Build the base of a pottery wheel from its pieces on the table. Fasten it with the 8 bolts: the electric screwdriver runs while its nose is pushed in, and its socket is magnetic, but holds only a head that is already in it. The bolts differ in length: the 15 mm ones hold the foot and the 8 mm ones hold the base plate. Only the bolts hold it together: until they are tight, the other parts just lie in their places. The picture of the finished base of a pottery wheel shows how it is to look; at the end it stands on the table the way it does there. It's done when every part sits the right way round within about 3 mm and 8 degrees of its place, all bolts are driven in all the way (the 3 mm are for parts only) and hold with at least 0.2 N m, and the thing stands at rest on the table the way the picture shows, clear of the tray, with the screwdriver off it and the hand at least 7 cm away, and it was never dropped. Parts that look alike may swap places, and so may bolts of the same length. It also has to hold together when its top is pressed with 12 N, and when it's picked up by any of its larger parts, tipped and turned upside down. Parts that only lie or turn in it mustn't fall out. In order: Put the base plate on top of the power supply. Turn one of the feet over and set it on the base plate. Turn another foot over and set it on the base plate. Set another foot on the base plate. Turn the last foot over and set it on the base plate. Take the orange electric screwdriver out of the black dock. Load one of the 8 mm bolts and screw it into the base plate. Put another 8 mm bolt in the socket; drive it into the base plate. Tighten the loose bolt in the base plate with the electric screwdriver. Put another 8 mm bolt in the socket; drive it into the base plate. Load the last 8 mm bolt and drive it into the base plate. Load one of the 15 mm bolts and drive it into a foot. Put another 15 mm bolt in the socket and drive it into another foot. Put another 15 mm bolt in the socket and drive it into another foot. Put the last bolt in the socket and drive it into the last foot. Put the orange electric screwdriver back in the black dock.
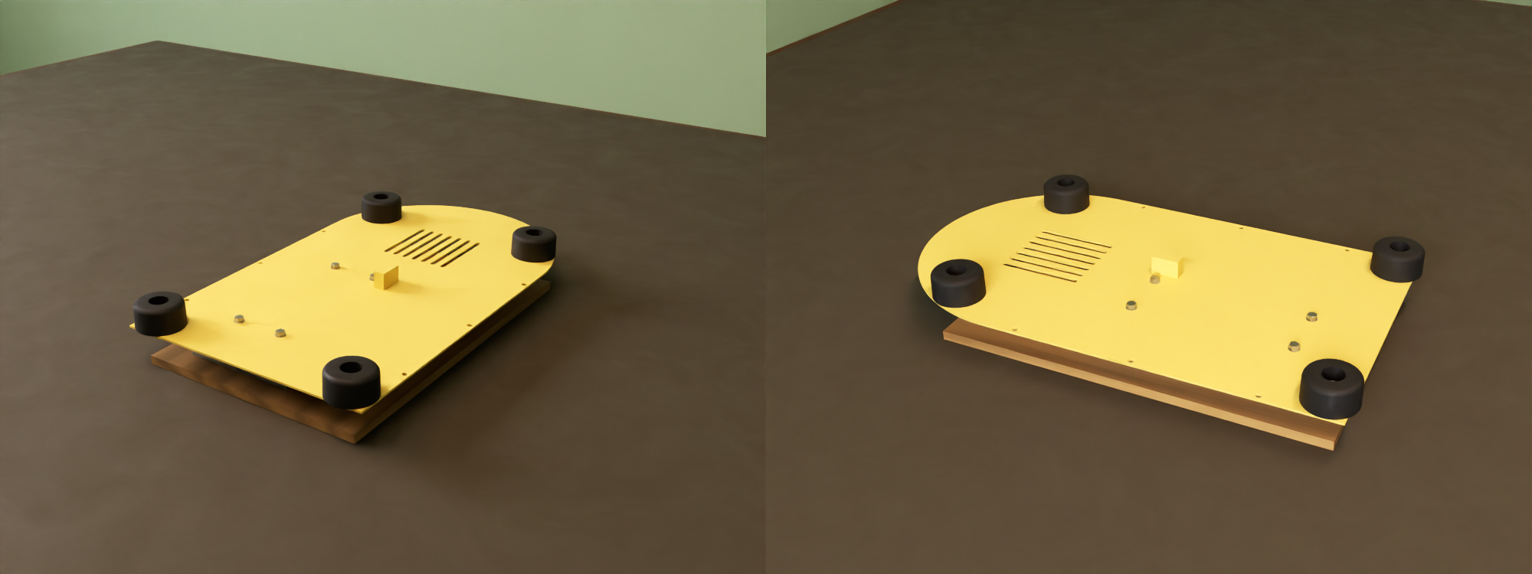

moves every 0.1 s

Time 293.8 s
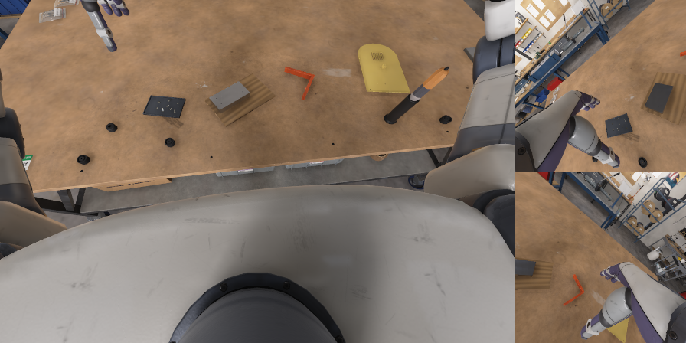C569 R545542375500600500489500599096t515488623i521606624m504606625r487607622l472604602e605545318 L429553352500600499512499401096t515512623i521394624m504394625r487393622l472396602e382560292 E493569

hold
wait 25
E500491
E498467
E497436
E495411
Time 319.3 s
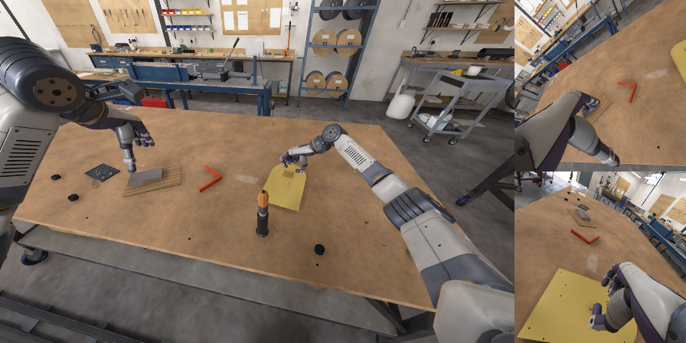C540 R536618394481597488414489550020t517523606i517571607m507543574r490540566l479539559e592582313 L426560342500600499514499401096t515512623i521394624m504394625r487393622l472396602e381568281 E492540

R495533510500494501500t501515495i502486494m500500497
R497528505t502513496i502488496m500500497r500500497l501500497
R499520502t501512496i501490497m500500497r500500497
R500513501t499492503i498508505m500500499r500500499l500500499
Rt499489505m500500502r500500502l500500502
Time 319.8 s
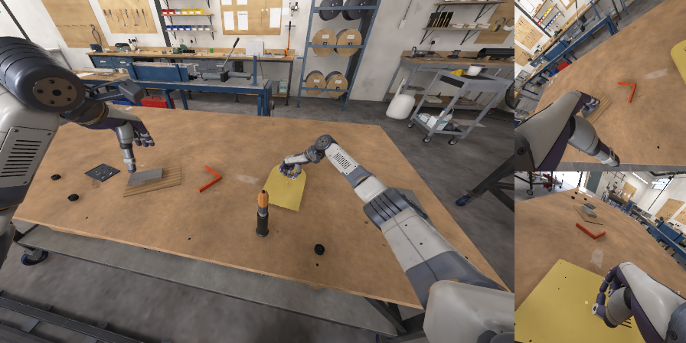C540 R534630397481597487412489546000t518539602i519557603m507543570r490540561l479539555e583585316 L426560342500600499514499401096t515512623i521394624m504394625r487393622l472396602e380568281 E492540

Rm500501503r500499503l500499503
Rm500500504r500500502
Rr500500502l500500502
hold
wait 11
R500501500
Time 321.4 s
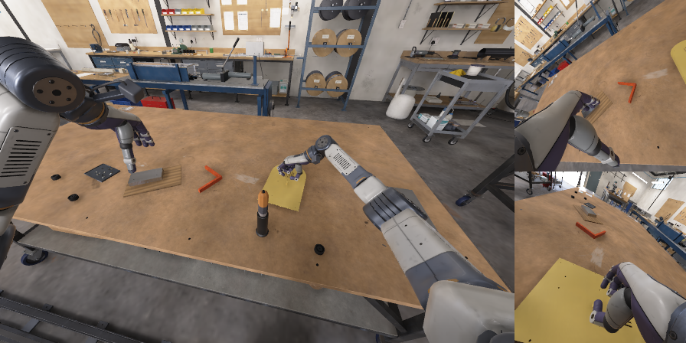C540 R534630397481597487412489546012t517528607i517567608m507543574r490540566l479539559e583585316 L426560342500600499514499401096t515512623i521394624m504394625r487393622l472396602e380568281 E492540

R501504501
R501508502t500501500
R501514504i500499500
R501519505i500500501
R502521506t500502499i500498499m500500499r500501500
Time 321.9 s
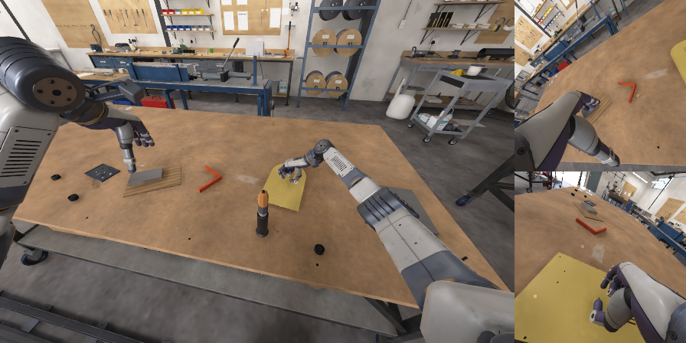C540 R535637398481597487412489546011t517529607i517567608m507543574r490540566l479539559e580586317 L426560342500600499514499401096t515512623i521394624m504394625r487393622l472396602e380568281 E492540

R502520505t500500499i500499500m499500500
R501515503
R500511501501500500500t500499500m500500501
R500507500
R500506500
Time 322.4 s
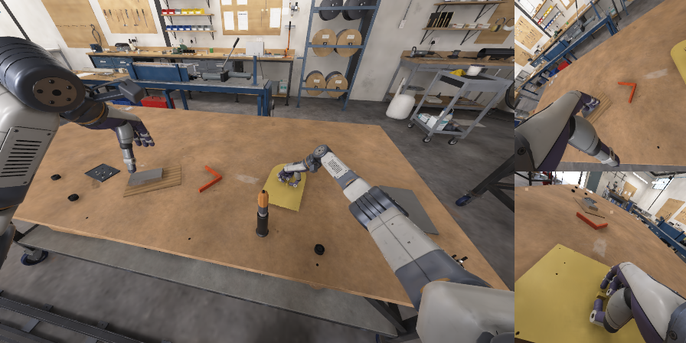C540 R535643399481597487412488546011t517528606i517566608m506543574r490541566l479539559e575587318 L426560342500600499514499401096t515512623i521394624m504394625r487393622l472396602e380568282 E492540

hold
R500501500
hold
Rt500500501
hold
Rt500499501
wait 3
Rt500499501
hold
hold
R500502500
hold
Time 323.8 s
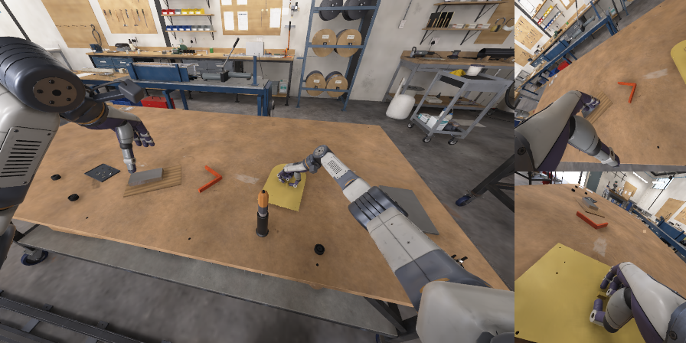C540 R535643400481597488412488546011t517529606i517566608m506543574r490541566l479539559e575587318 L426560342500600499514499401096t515512623i521394624m504394625r487393622l472396602e380568282 E492540

Rt500504501i501495500
Rt500504500
Rt500504500i501495500
Ri500495500
Ri500495500
